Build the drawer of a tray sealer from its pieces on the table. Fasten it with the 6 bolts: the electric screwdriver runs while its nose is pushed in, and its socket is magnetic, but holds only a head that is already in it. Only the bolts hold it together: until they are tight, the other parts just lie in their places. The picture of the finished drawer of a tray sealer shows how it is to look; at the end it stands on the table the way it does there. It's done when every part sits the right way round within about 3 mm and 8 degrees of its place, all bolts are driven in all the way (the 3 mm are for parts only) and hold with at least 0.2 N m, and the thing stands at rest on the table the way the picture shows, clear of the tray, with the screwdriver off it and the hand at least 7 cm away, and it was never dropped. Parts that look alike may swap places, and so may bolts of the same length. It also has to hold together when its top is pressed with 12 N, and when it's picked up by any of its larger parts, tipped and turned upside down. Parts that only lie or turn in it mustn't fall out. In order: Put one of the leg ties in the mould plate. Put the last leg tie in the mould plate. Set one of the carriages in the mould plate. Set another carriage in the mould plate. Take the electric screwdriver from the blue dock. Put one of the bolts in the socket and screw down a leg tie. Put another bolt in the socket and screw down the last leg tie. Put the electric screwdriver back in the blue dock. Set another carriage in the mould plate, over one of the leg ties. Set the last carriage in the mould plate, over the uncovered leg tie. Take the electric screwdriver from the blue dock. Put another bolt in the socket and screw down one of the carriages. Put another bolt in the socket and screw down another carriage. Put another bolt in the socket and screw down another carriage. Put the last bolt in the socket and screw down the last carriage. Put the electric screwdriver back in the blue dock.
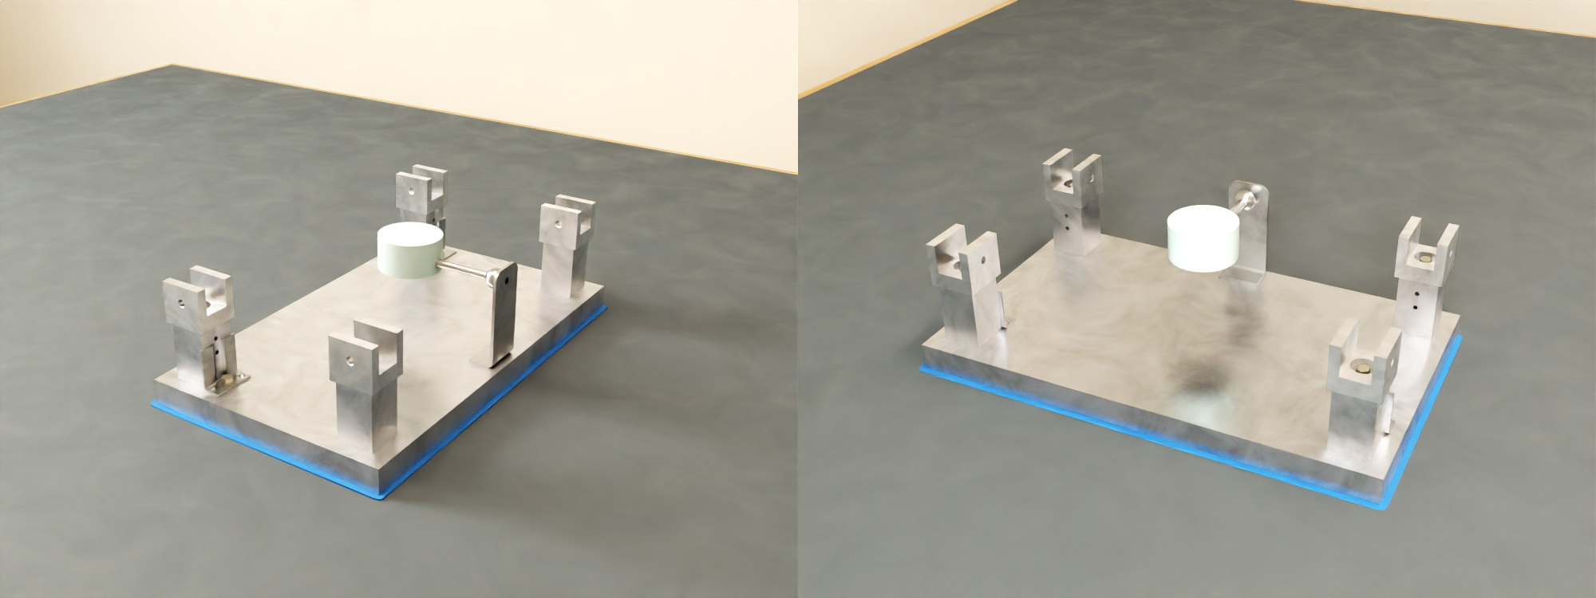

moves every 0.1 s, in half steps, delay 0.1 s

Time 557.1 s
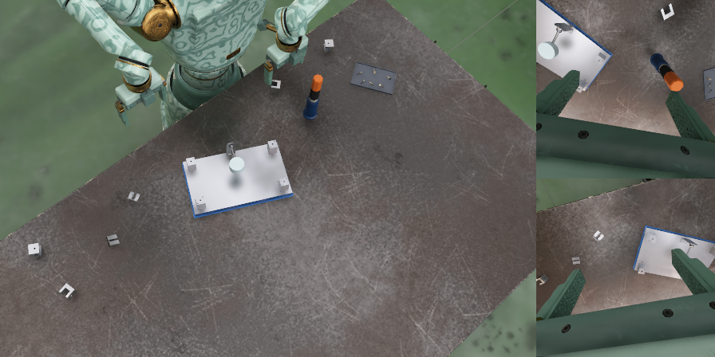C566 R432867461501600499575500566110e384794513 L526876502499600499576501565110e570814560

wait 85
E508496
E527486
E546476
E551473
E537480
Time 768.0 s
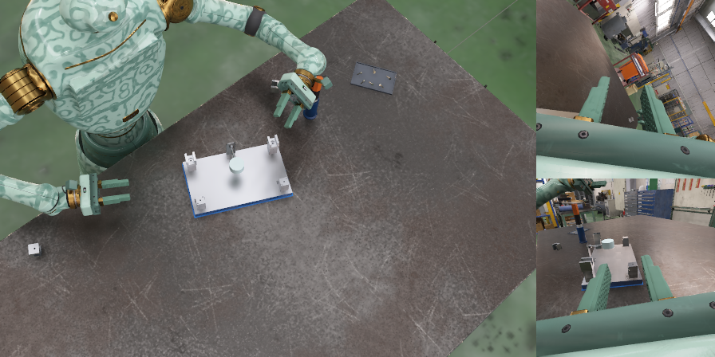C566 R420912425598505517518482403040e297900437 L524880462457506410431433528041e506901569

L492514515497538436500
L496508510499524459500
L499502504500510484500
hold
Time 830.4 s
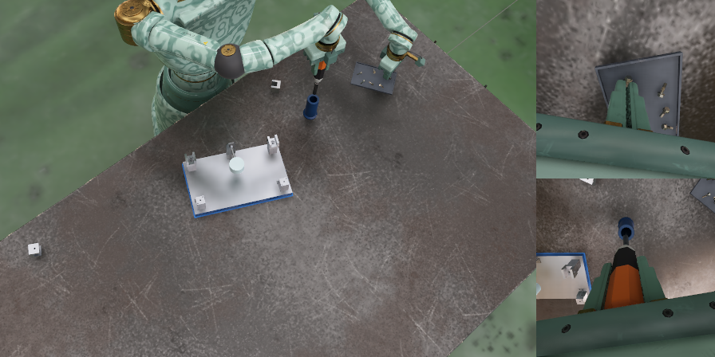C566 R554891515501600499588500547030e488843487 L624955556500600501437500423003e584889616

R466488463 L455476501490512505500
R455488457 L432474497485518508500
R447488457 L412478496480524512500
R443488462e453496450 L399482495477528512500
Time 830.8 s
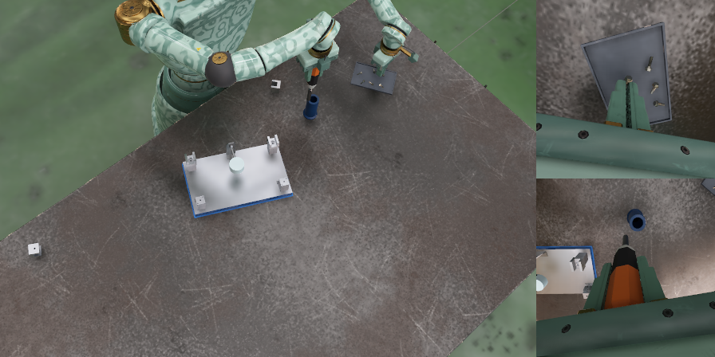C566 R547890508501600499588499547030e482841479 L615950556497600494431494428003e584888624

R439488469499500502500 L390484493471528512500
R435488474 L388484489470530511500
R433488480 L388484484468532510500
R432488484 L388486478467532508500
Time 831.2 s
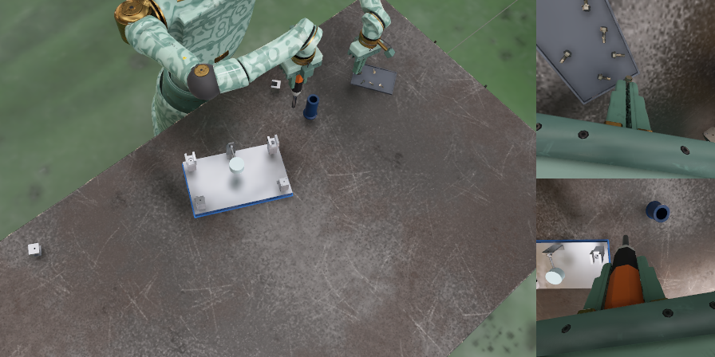C566 R535888500501600499588499547030e471840468 L592946553487596477418476447003e580886636

R432488490 L387488475465530507500e477510533
R434488494 L387484469464530506500
R436490498e453494475 L389482464459530505500
R441492502 L394480457458530503500
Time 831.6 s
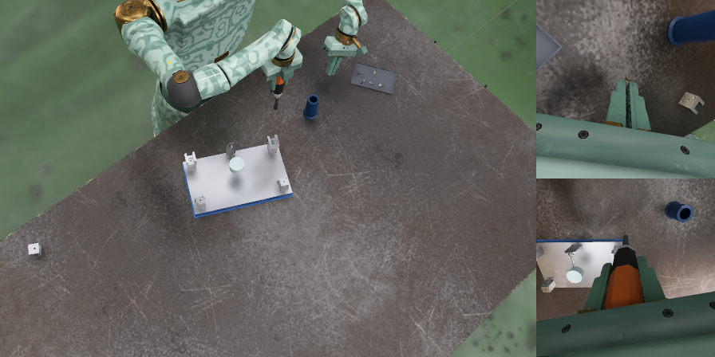C566 R521886498501600499588499547030e460837461 L568944548476588458411463474003e575887643

R451494505 L398480453457530501500
R465496504 L401480447457528498500
R479496503 L405478442453526497500
R490496502 L410474436451524495500
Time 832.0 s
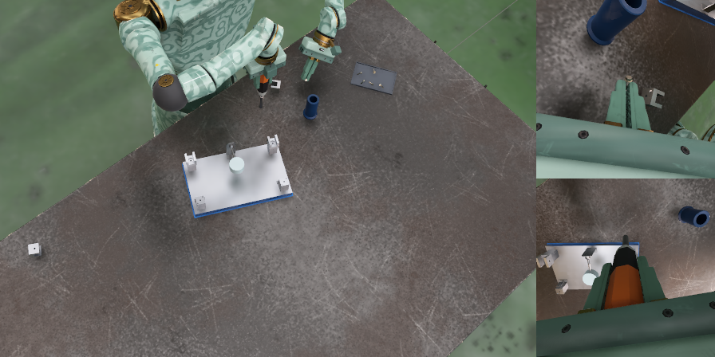C566 R510885498501600499588500547030e452836457 L544939535463569438409461510003e568898643

L414472432451522493500
L416472426451520493500
L421474420450518491500
L427474417451516490500
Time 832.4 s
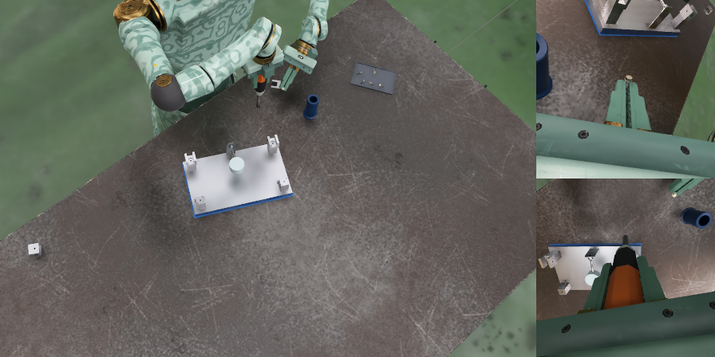C566 R509885498501600499588500547030e451836457 L528933522456550425411471534003e562909636

L432476419454512490500
L440480425458510491500
L452484439465508491500
L468490457477504493500
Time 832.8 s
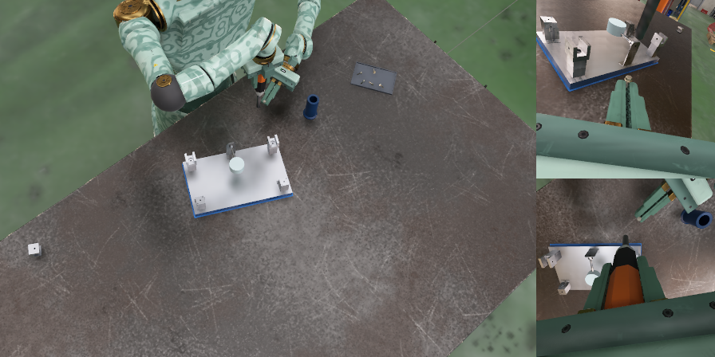C566 R509885498501600499588500547030e451836457 L512927503450524417414494550003e553922620

L484494476487502497500
L493496489
hold
hold
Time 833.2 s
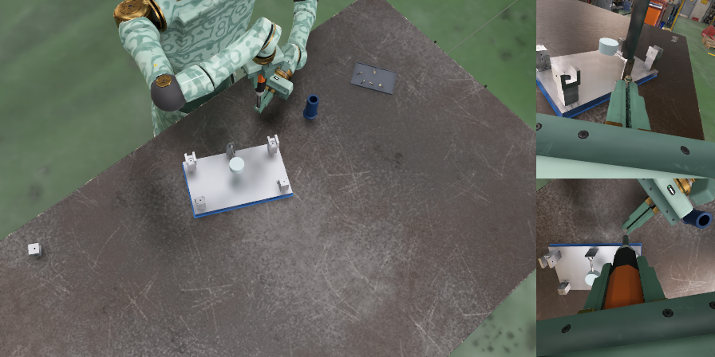C566 R509885498501600499588500547030e451836457 L509926498449518416415500552003e551923617

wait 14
R499498502
R499502504
R496508507
R495512509
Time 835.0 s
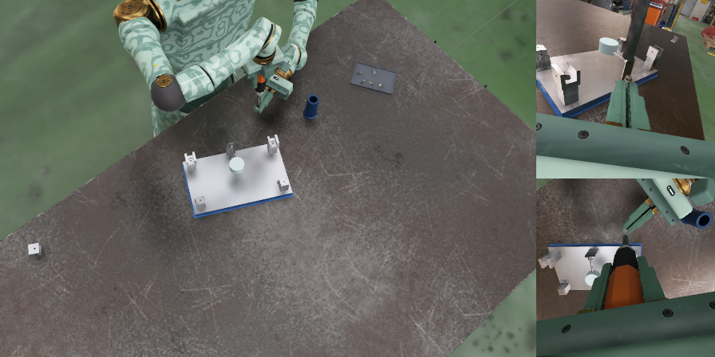C566 R509886498501600499588500547030e452836457 L509926498449518416414500552003e551923617

R495514509
R498512506
hold
R499500502
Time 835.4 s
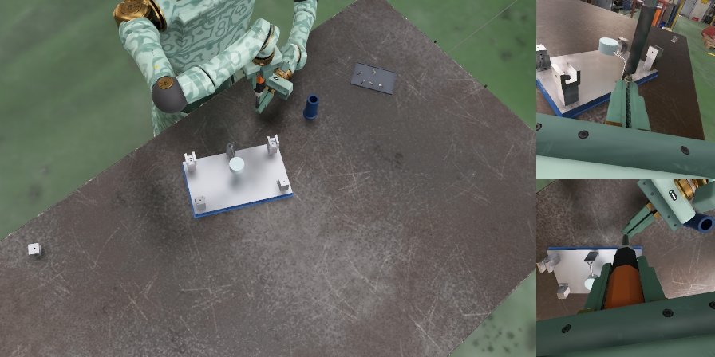C566 R508889500501600499588500547030e452838457 L509926498449518416414500552003e551923617

hold
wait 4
R500500500
R500502500
R499506502
